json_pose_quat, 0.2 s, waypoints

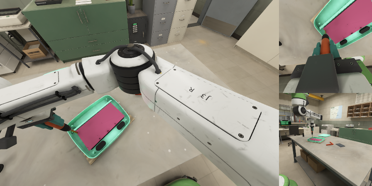R 736 462 959, -1 0 -100, 0 -100 0, 30. Base. Head -20 56. Camera 509 171 1362, 52 -19 -83, -34 -94 0
{"arm": {"position": [0.736, 0.462, 0.959], "rotation": [0.001, -1.000, -0.001, 0.006], "gripper": 0.030}, "base": [0.000, 0.000, 0.000], "head": [-0.347, 0.979]}

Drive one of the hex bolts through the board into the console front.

{"arm": {"position": [0.736, 0.462, 0.955], "rotation": [0.005, -1.000, -0.001, 0.003], "gripper": 0.000}, "head": [-0.335, 0.980]}
